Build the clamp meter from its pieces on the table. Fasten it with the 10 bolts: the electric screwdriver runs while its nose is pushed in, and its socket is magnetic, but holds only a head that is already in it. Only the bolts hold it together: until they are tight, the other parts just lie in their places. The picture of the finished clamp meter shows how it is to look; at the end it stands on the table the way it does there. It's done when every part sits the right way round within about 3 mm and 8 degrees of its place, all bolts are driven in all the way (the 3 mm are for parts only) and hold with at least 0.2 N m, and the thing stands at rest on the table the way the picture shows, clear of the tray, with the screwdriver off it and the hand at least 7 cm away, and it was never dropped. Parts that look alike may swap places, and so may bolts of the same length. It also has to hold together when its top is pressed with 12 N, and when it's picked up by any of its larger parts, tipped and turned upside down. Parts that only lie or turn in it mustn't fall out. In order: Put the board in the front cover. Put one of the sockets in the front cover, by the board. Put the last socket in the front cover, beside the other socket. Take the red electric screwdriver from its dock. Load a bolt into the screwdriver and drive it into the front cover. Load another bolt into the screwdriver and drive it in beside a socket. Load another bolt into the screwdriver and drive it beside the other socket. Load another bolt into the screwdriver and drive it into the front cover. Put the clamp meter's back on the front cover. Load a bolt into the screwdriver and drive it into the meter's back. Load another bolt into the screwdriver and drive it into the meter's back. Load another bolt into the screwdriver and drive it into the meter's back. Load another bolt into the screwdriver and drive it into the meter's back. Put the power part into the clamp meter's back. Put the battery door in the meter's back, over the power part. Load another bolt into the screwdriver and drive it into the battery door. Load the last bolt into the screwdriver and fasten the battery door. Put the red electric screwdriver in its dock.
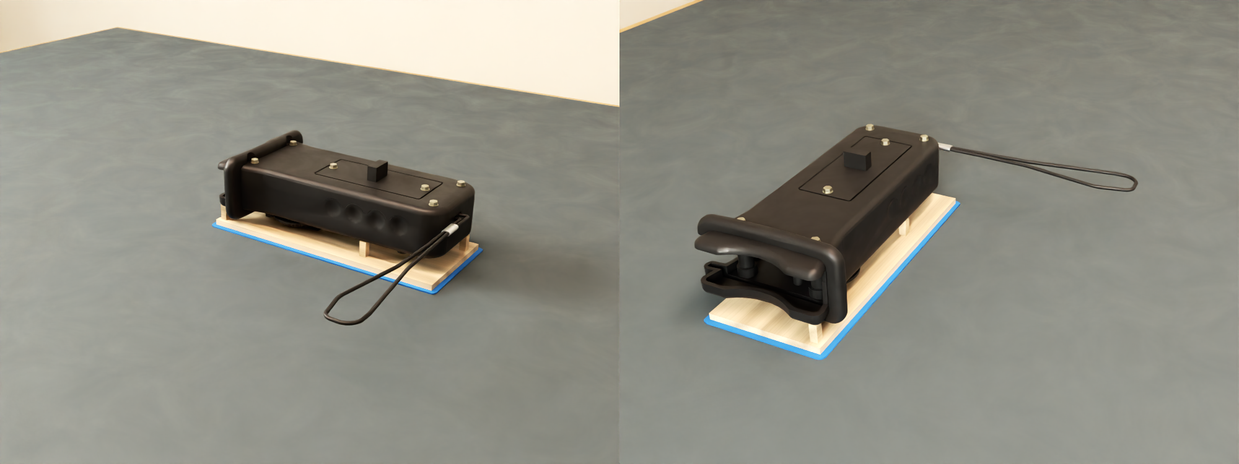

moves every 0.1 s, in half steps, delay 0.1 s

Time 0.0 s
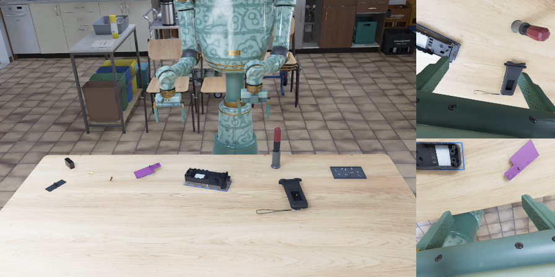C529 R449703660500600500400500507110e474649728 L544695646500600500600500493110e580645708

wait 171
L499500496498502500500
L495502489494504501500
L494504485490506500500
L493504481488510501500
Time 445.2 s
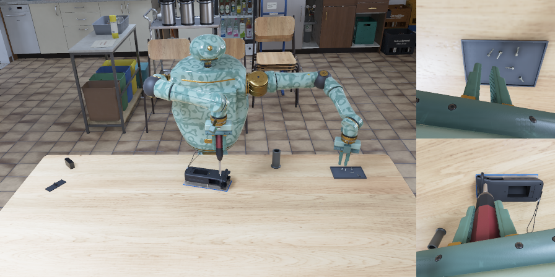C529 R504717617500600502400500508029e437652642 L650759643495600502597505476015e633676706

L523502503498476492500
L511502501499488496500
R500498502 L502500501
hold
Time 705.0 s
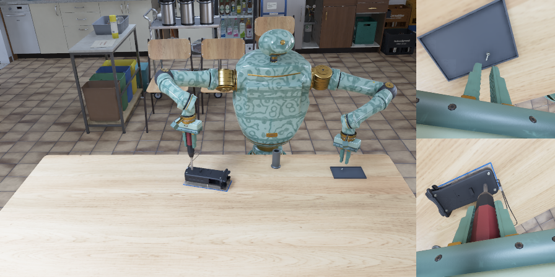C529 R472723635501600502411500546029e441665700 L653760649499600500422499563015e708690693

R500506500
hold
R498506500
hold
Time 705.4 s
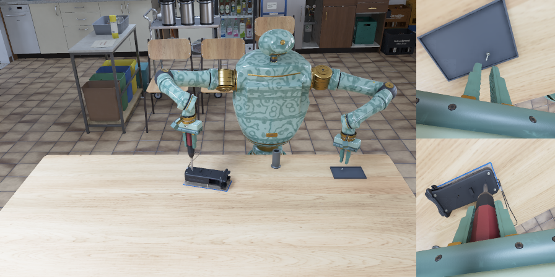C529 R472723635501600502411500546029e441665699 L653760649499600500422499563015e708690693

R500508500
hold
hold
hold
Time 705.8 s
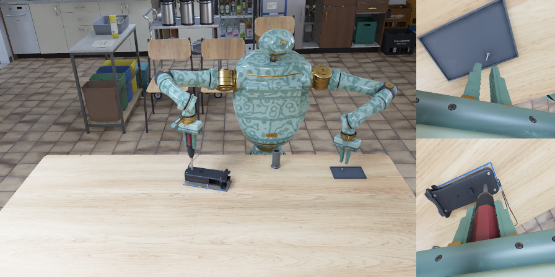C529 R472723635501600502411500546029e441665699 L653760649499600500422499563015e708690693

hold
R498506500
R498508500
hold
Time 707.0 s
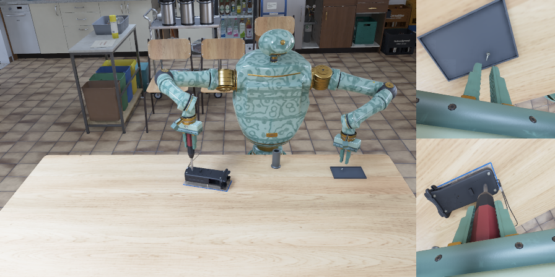C529 R472724635501600502411500546029e441665700 L653760649499600500422499563015e708690693

hold
R500508500
hold
hold
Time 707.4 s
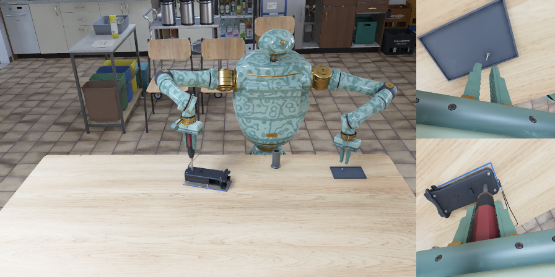C529 R472724635501600502411500546029e441665699 L653760649499600500422499563015e708690693

hold
hold
R498508500
hold
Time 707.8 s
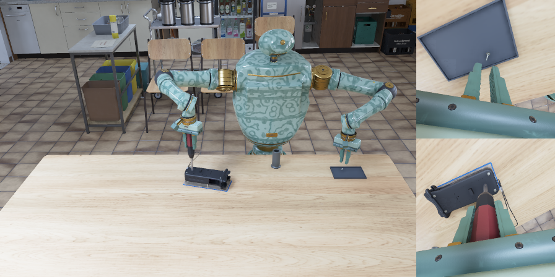C529 R472724635501600502411500546029e441665700 L653760649499600500422499563015e708690693

hold
hold
hold
R500508500
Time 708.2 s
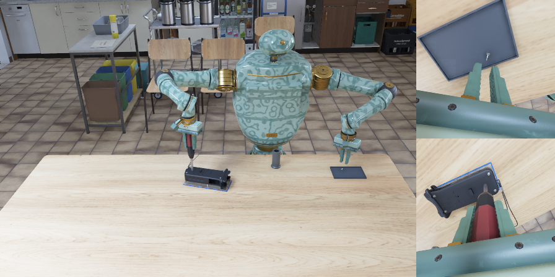C529 R472724635501600502411500546029e441665700 L653760649499600500422499563015e708690693

hold
hold
hold
hold
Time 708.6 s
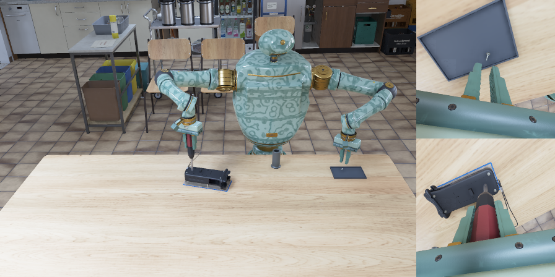C529 R472724635501600502411500546029e441665699 L653760649499600500422499563015e708690693

hold
R500508500
hold
hold
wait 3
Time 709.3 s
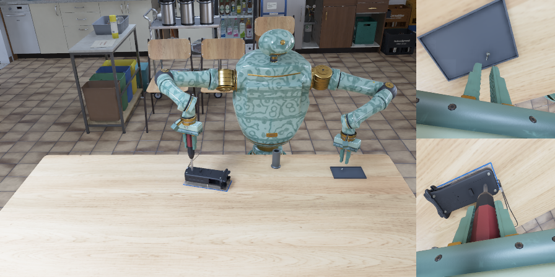C529 R472724635501600502411500546029e441665699 L653760649499600500422499563015e708690693

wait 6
R498506500498498500500 L498502499500500500496
R498502500498494500500 L494506493500498500500
R498498500500492500500 L491514488500496500500
R500496498500492500500 L487524482500496500500
R500496500 L488528484500496500500
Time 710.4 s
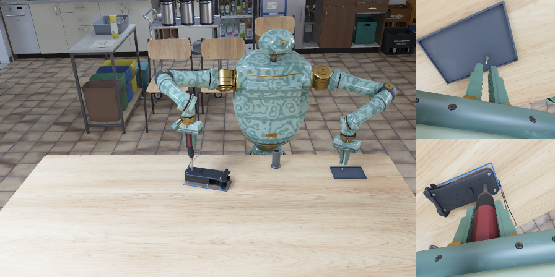C529 R472724635501600502409500542029e442665699 L651763648499600500421499561011e707692690

R498492500498498500500 L492528494
R498488500 L498522500
L500512502
hold
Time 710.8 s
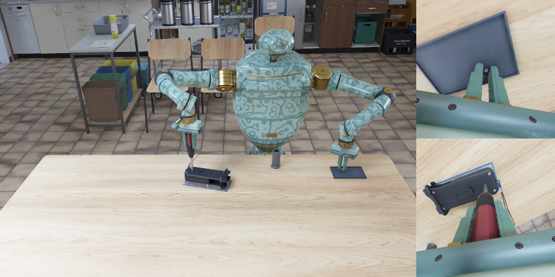C529 R472723635501600502409500541029e441665700 L650768646499600500420499560011e705695689

hold
L500500500500500500489
hold
hold
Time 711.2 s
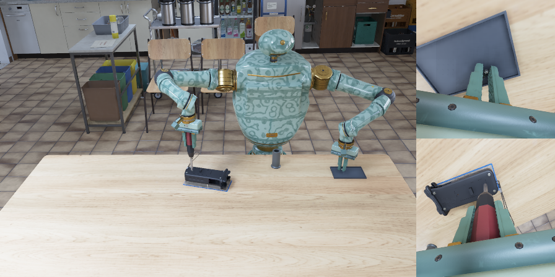C529 R472722635500600501409500541029e441665700 L650768646499600500420499560009e705695689

hold
hold
L501500498
L501498496
L501500494
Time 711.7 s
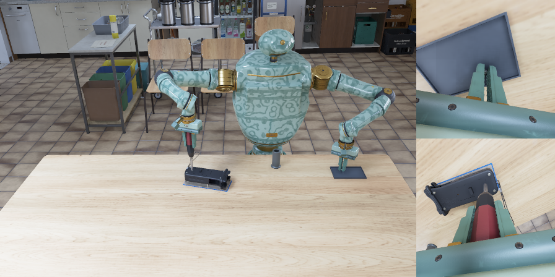C529 R472722635500600501409500541029e441665700 L650768645499600500420499560006e705695688

L499502494
L499500496
L500500498500500500514
L500500500500500500504
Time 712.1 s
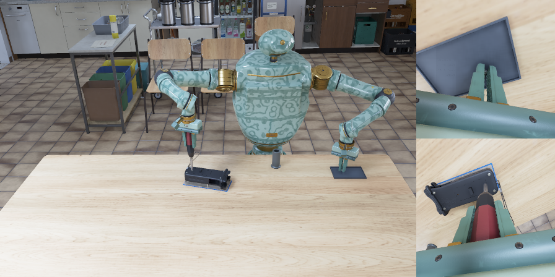C529 R472722635500600501409500541029e441665700 L650769644499600500420499560020e705695688

L500500502
L506500507
L509498512
L510498514
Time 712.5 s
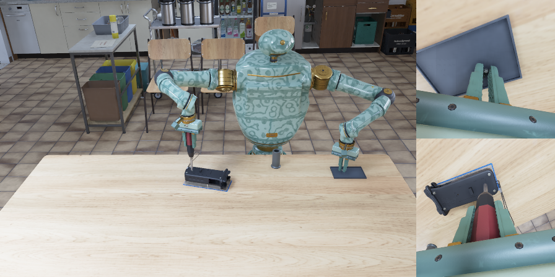C529 R472722635500600501409500541029e441665700 L651769645499600500420499560010e705695689

L509500512
L506502509
L503500503
hold
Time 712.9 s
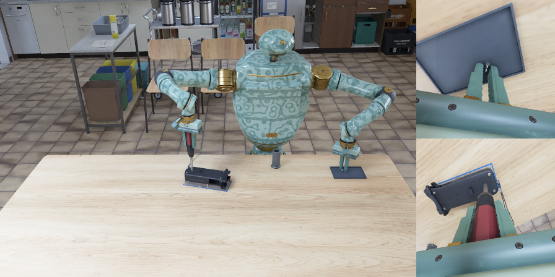C529 R472722635500600501409500541029e441665700 L652769647499600500420499560010e706694691

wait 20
L500500502
L503502503
hold
hold
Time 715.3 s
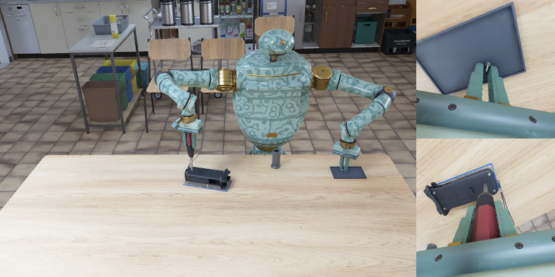C529 R472722635500600501409500541029e441665700 L652769647499600500420499560010e706694691

L500500502500500500490
hold
hold
hold
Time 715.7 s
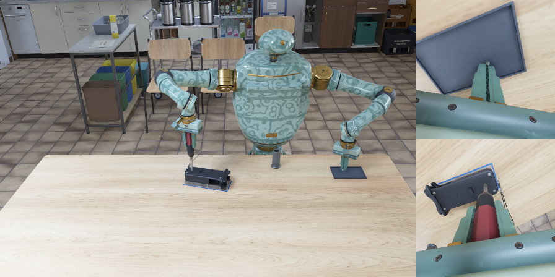C529 R472722635500600501409500541029e441665700 L653769647499600500420499560002e707694691

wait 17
R500492502 L500494502
R500482502 L500486502
R502466501 L496472501499502502500
R506454501 L487462497498504507500
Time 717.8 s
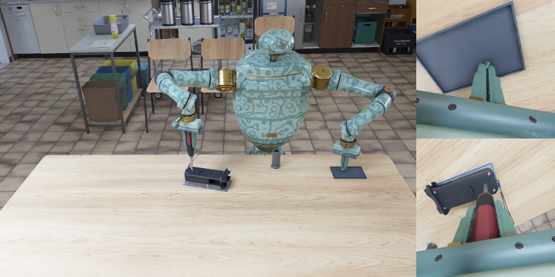C529 R472720635501600501409500541029e442664700 L652767647499600500420499561002e707693692

R518448498 L467456490498508517500
R533448494 L444456481494514526500
R559458490 L423464474490520535500
R583470488 L409472467488524544500
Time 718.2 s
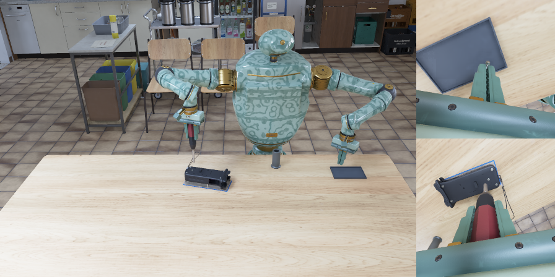C529 R478709634500600501409500541029e444658696 L643758644484599497427490567002e707692690

R596478487 L403478464485526547500
R600480488 L399480465481524548500
R604486487 L395486466478524551500
R605492484 L395492466475522549500e478538479
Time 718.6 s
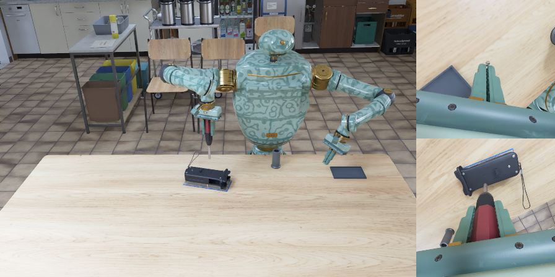C529 R499705631500600502409499541029e453652683 L621753637451587493447477582002e703698686

R607500484 L396494464473520548500
R607504484500500498500 L401494465473520548500
R607502482 L402496462471518548500
R604502480 L404502462468514547500
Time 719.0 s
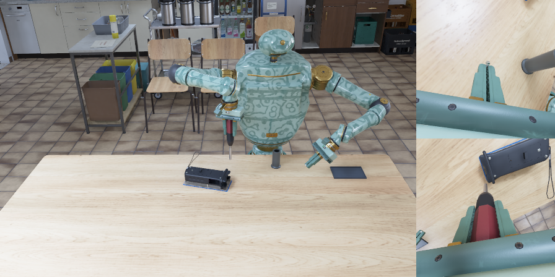C529 R522705627500600502409499541029e467649668 L598752629422561490471478593002e695710680

R603502485 L407506463468510545500
R602502487 L411506466469508543500
R601506485 L421506472472506538500
R599510484 L437504478477502530500
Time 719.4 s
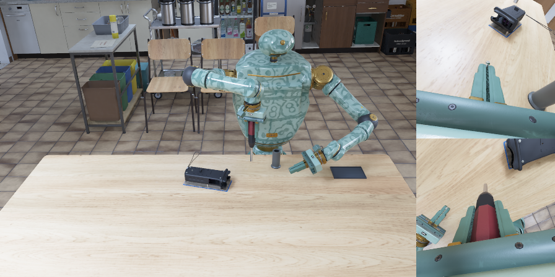C529 R545706623500600502409499541029e485649657 L578753621405530487484492598002e679729679

R597514482 L458504488484500520500
R589518484 L476504496492500510500
R569522489 L489502499
R546522493
